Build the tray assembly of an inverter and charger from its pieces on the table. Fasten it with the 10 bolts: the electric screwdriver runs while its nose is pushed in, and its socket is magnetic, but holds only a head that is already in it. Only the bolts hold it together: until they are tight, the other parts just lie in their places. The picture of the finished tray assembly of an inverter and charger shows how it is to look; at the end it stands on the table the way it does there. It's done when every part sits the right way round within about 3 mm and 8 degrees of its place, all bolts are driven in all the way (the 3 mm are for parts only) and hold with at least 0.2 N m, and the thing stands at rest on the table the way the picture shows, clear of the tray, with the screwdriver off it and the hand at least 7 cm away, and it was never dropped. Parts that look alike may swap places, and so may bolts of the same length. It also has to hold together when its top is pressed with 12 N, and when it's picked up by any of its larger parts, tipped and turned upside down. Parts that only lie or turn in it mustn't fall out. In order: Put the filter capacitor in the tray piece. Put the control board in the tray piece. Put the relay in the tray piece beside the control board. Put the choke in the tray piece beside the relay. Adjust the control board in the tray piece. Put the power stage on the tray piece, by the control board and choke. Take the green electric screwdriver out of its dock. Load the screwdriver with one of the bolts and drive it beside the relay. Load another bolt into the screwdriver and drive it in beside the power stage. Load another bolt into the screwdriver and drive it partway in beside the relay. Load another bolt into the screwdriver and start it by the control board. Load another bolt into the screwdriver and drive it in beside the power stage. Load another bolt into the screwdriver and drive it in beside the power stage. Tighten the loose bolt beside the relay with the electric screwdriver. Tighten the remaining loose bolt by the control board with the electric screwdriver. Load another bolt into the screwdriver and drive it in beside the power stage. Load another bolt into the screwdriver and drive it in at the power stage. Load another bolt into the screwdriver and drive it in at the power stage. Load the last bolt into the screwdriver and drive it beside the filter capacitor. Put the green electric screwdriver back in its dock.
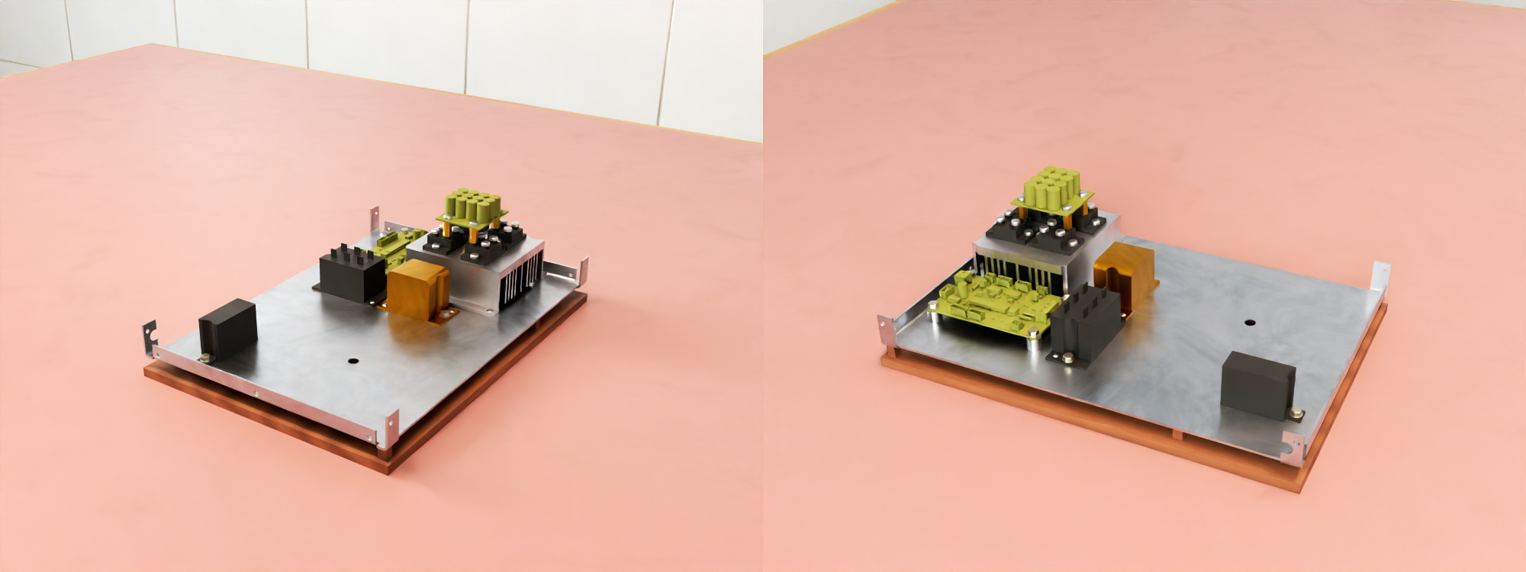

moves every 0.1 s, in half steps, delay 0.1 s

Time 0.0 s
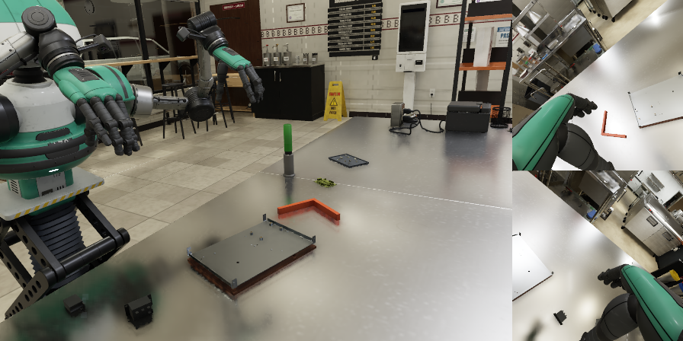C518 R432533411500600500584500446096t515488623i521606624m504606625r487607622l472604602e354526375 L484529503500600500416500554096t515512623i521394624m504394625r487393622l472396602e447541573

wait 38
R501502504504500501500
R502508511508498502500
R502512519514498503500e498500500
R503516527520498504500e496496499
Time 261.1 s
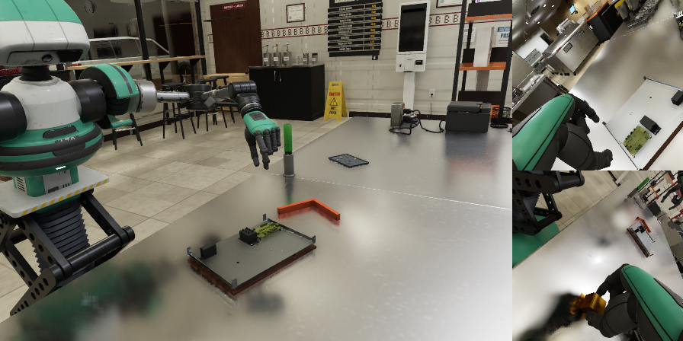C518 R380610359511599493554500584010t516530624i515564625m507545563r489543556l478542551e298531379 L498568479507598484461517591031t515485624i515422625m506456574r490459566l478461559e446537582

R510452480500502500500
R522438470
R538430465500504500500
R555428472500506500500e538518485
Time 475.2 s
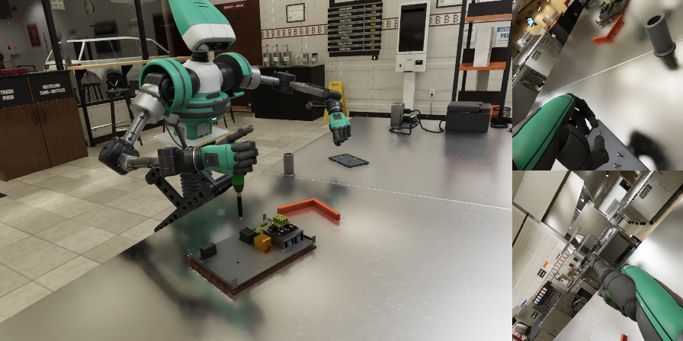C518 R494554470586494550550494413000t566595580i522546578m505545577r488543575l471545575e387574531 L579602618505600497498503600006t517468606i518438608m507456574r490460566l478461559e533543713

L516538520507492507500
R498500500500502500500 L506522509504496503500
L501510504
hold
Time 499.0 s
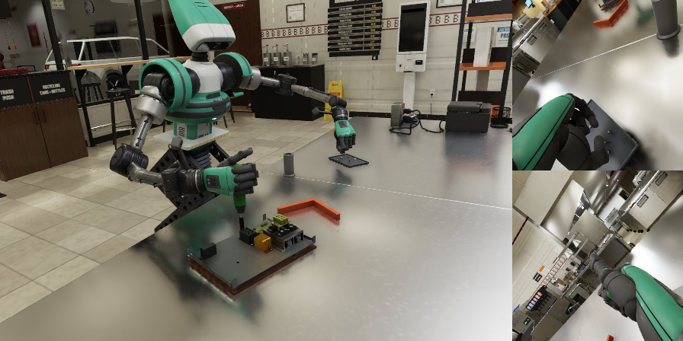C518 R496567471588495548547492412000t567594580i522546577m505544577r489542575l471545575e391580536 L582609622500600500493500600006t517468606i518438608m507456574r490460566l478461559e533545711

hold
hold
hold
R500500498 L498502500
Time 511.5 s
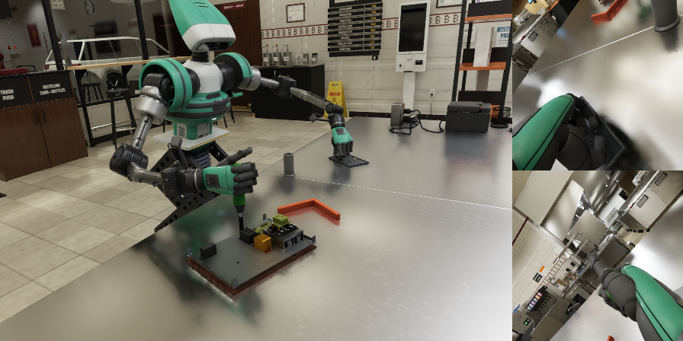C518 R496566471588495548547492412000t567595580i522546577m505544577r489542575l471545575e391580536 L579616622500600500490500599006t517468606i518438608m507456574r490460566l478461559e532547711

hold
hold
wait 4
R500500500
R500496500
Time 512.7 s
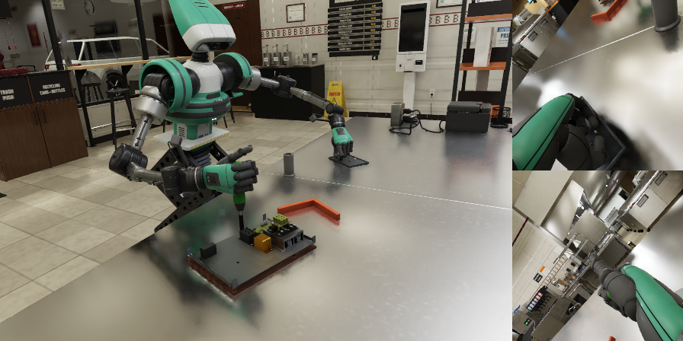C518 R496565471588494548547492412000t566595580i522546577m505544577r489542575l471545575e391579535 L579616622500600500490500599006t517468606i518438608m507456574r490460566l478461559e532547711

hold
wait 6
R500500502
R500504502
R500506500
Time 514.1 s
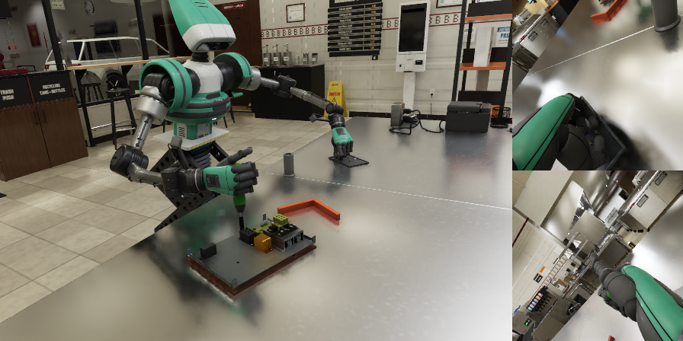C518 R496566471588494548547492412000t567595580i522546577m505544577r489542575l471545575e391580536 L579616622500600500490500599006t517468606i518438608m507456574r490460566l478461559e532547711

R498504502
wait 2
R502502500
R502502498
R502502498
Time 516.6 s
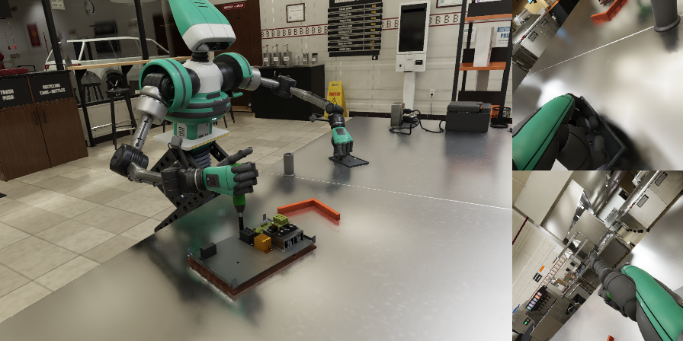C518 R496566471588495548547492412000t567595580i522546577m505544577r489542575l471545575e391580536 L579616622500600500490500599006t517468606i518438608m507456574r490460566l478461559e532547711

L500502500500500500500
hold
L500502500
hold
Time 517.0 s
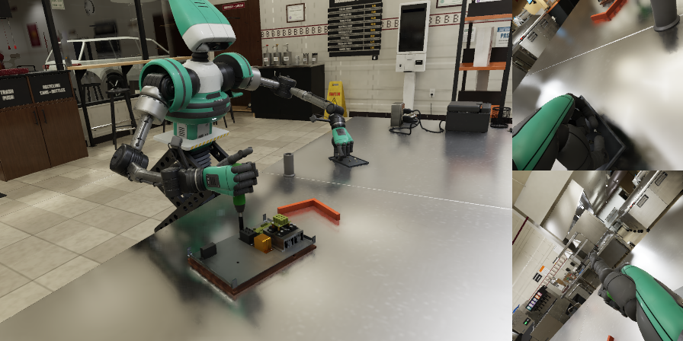C518 R496566471588495548547492412000t567595580i522546577m505544577r489542575l471545575e391580536 L579617622499600500490500600006t517468606i518438608m507456574r490460566l478461559e532547711

L500502500
hold
L500502500
R500498500500500502500 L500500500
hold
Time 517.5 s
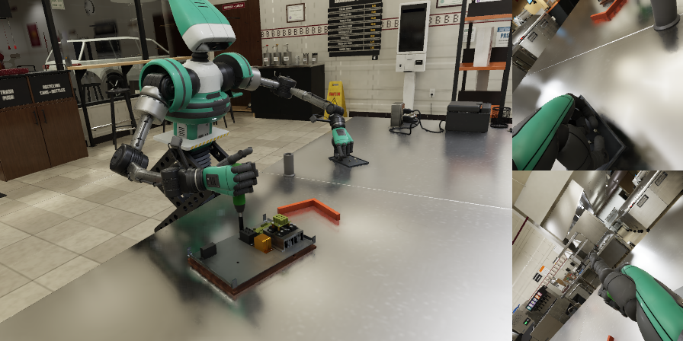C518 R496567471588495548547492412000t566595580i522546577m505544577r489542575l471545575e391579535 L579617622499600500490500600006t517468606i518438608m507456574r490460566l478461559e532547711

hold
hold
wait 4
Lt500496500i500504500
Lt500495500i501505500
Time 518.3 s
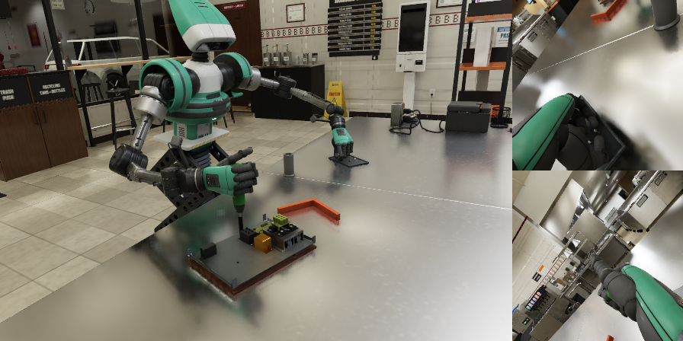C518 R496566471588495548547492412000t566595580i522546577m505544577r489542575l471545575e391579535 L579617622499600500490500600005t517467606i518439608m507456574r490460566l478461559e532547711

hold
Li501505500
Lt500499500i500505500
Lt500499500
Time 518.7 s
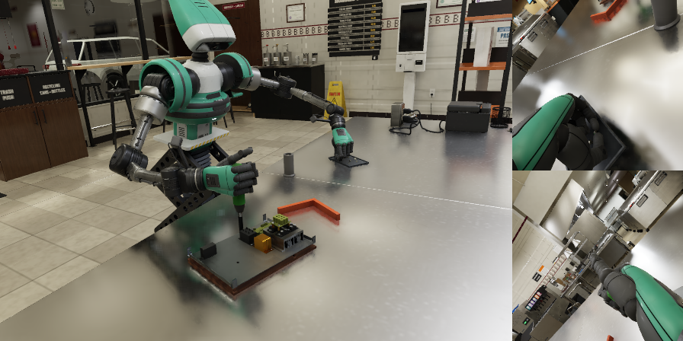C518 R496566471588495548547492412000t566595580i522546577m505544577r489542575l471545575e391579535 L579617622499600500490500600000t517463606i519446608m507456574r490460566l478461559e532547711

Lt500498500i500503500
Lt500496500
L500498502t500496500
Lt500500499
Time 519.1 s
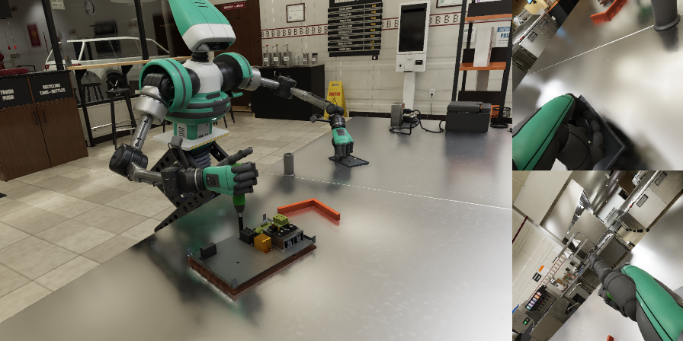C518 R496566471588495548547492412000t566595580i522546577m505544577r489542575l471545575e391579535 L579617622499600500490500600000t517461607i519448608m507456574r490460566l478461559e532547711

L500496500t500499498i501504497m500500499r500500498l501500499
L500490500m500500497r500500497l501499497
L500488500t501497499i501504498r500500497
Lm500500497r500500497l500500497
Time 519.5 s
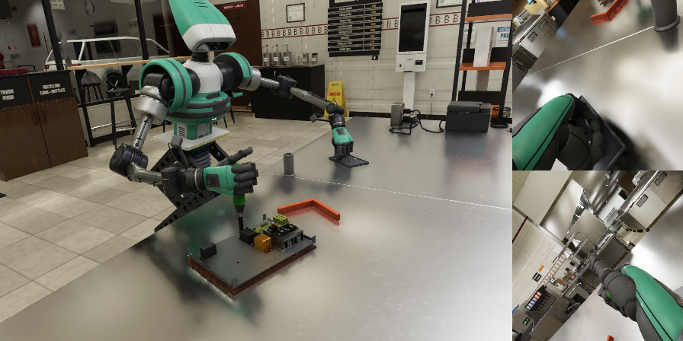C518 R496566471588495548547492412000t566595580i522546577m505544577r489542575l471545575e391579535 L580616622500600500490500600000t518461606i519448608m507456571r490460563l479460557e532547712

Lm500500497r500500497l500500498
Lm500500497r500500497l500500498
Lm500500497r500499498l500499498
Lm500500497r500499498
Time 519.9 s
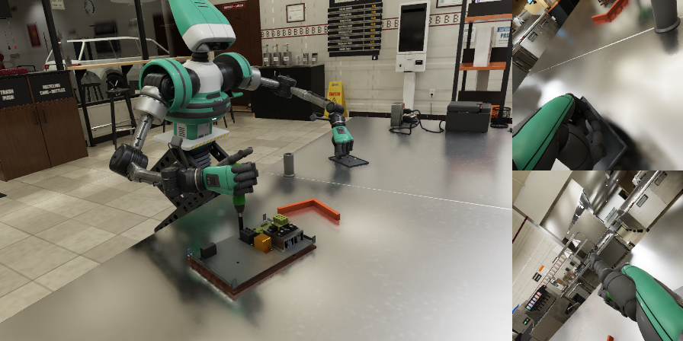C518 R496566471588495548547492412000t566595580i522546577m505544577r489542575l471545575e391579535 L580615622499600500490500600000t518461606i520449608m507456568r490460560l478460554e532547712

L498498502
Lr500499499
hold
L500500500
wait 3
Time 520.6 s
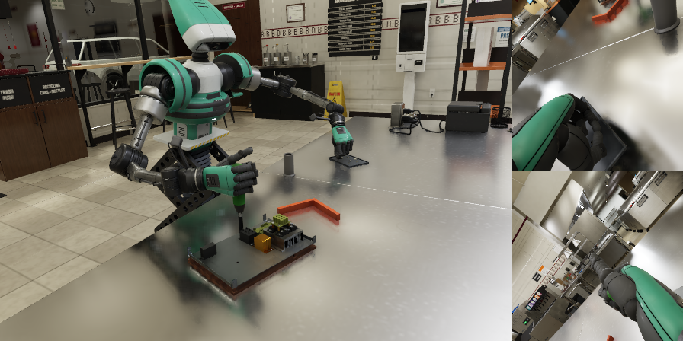C518 R496566471588495548547492412000t566595580i522546577m505544577r489542575l471545575e391579535 L579615622499600500490500600000t518461606i520449608m507456566r490458559l478459553e532546712

R500496500 L500496500
R500492502 L500490498
R501482504500498500500 L497478495498502498500
R502472509502498500500 L492462490497506495500
R513464517505494503500 L484450480494508491500
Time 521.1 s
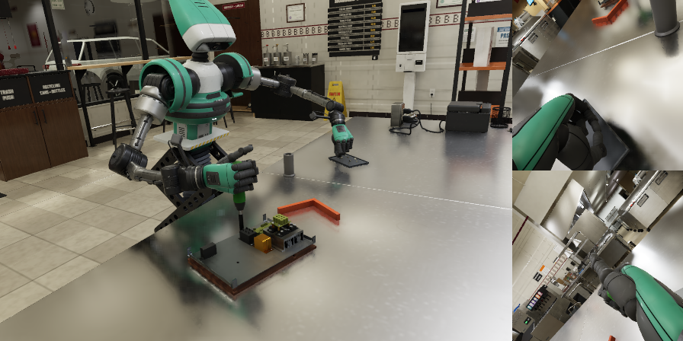C518 R496563471587494549548493413000t566595580i522546577m505544577r489542575l471545575e390578535 L579611621501600499492501600000t518461606i520449608m507456566r490458559l478459553e532545712

R525464529509488508500 L473442470493510486500
R542472545512482511500 L463444460491512484500
R556482558516478511500 L455452450491514484500
R564492566516476513500e509468465 L450462443491516484500
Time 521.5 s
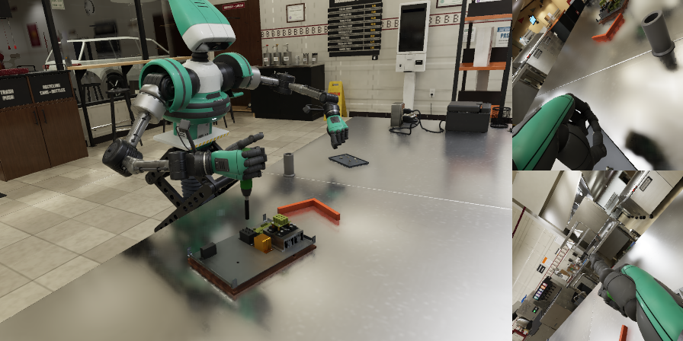C518 R506558482580495560560506420000t566595580i522546577m505544577r489542575l471545575e389573529 L571599611513599492502508600000t518461606i520449608m507456566r490458559l478459553e532543714

R567496573516476513500 L447468438491516482500
R568500575516478513500 L446474436492516480500
R568502575516478513500e530480473 L444480434492516480500e511506474
R567506575514478513500 L442486433491516482500
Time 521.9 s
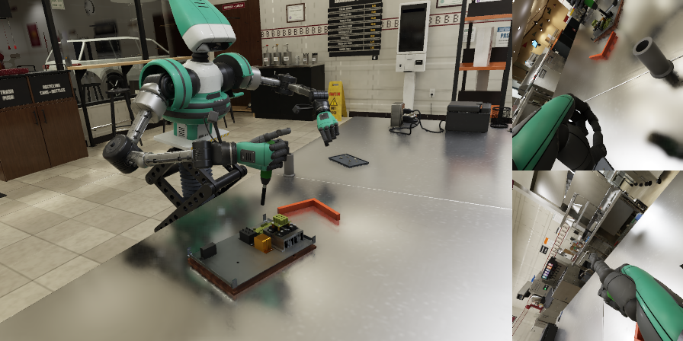C518 R519558499569494572571520433000t566595580i522546577m505544577r489542575l471545575e394568523 L561594597526595485515512598000t518461606i520449608m507456566r490458559l478459553e534545710

R566508577514480511500 L440490433492514480500
R566510579514480511500e546496483 L438496432492514480500
R568508579516480513500 L442498435494514480500
R568508579514480513500 L442502435494514480500
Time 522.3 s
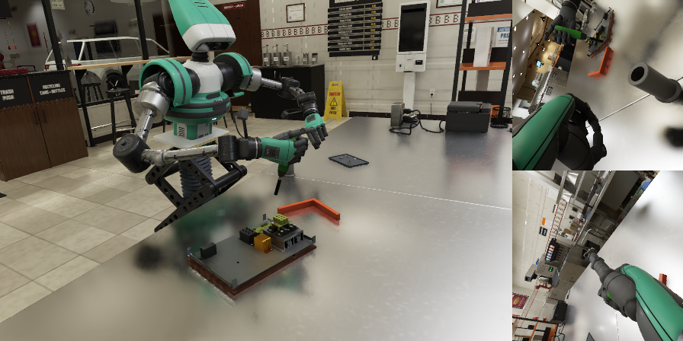C518 R531560513560491579578531445000t566595580i522546577m505544577r489542575l471545575e405568520 L550593584536591478526513596000t518461606i520449608m507456566r490458559l478459553e537549701

R565510581514480511500 L442506433494514478500
R565514581514480511500 L443510431494514478500
R566516579514478513500 L443514431495514476500
R564520578514478513500 L442522433497512477500
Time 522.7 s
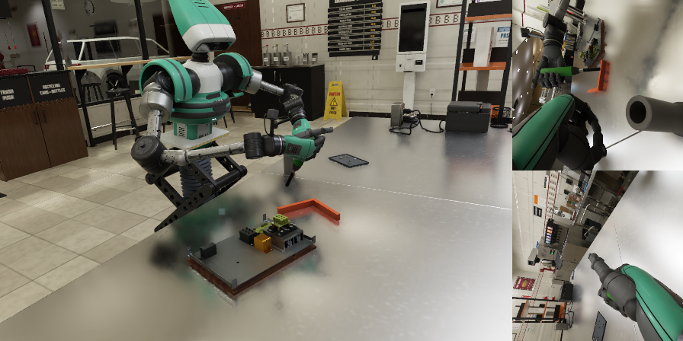C518 R544563530548486587582542461000t566595580i522546577m505544577r489542575l471545575e419570522 L539595569547584471537511592000t518461606i520449608m507456566r490458559l478459553e537557688

R561522573516480513500e574504515 L444526436497512477500
R556524568514482511500 L445534440497512477500
R547520561509486508500 L448540443497512477500
R536518556505492507500 L453550450496512479500e478534449
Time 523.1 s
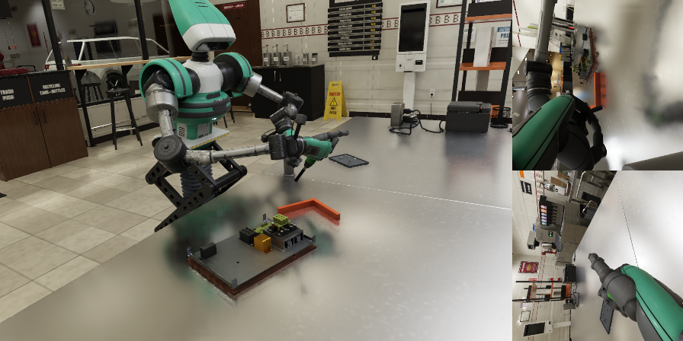C518 R555568545537480591583551477000t566595580i522546577m505544577r489542575l471545575e433572526 L529602556557575466546506589000t518461606i520449608m507456566r490458559l478459553e534566675

R527510550501496504500 L462556458496510481500
R517506546 L472556468497508483500
R508504540 L482552478498506487500
R500502531 L490538490500504492500
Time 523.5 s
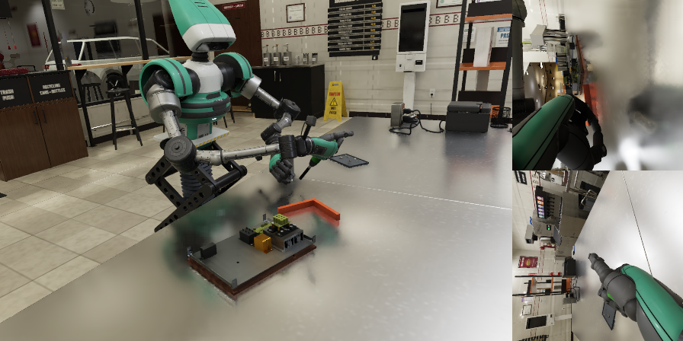C518 R559570555536480591582553480000t566595580i522546577m505544577r489542575l471545575e437574529 L523614548564566461552501586000t518461606i520449608m507456566r490458559l478459553e529572667

R498502522 L496524497
R498498512 L500512500
hold
hold
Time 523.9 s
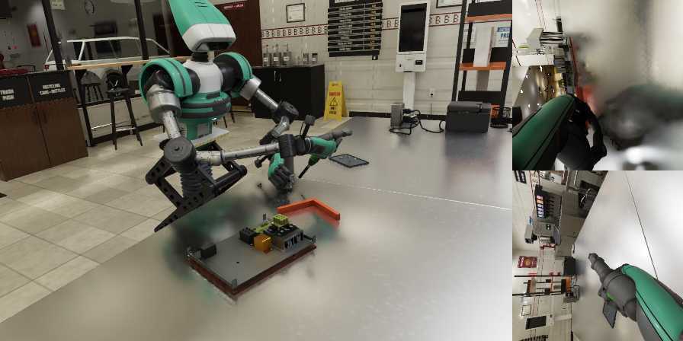C518 R559570558536480591582553479000t566595580i522546577m505544577r489542575l471545575e436574529 L523616547564566461552500585000t518461606i520449608m507456566r490458559l478459553e528573667

Li500503497
hold
hold
hold
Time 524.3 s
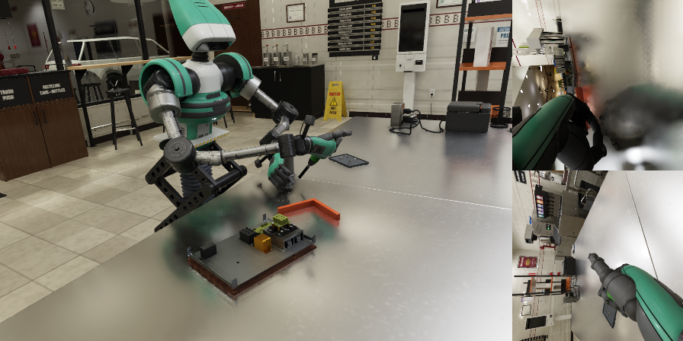C518 R559570558536480591582553479000t566595580i522546577m505544577r489542575l471545575e436574529 L523616547564566461552500585000t518461606i519448607m507456566r490458559l478459553e528573667

Li501504498
Lt500498499
hold
R500498502
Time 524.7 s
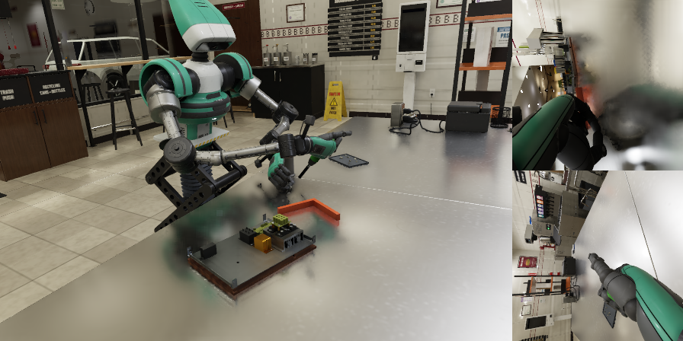C518 R559570557536480591582553479000t566595580i522546577m505544577r489542575l471545575e436574529 L523616547564566461552500585000t518461606i520449608m507456566r490458559l478459553e528573667

hold
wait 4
R498498500
R494500491e493496493
R487500481
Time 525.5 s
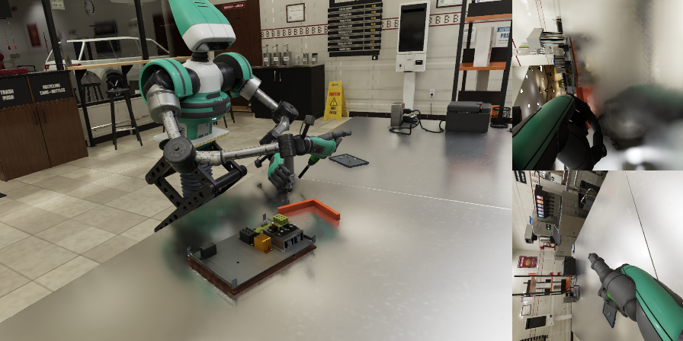C518 R558570557536480591582553479000t566595580i522546577m505544577r489542575l471545575e436574529 L523616547564566461552500585000t518461606i520449608m507456566r490458559l478459553e528573667

R480502469
R475502462
R475504460
R477504465
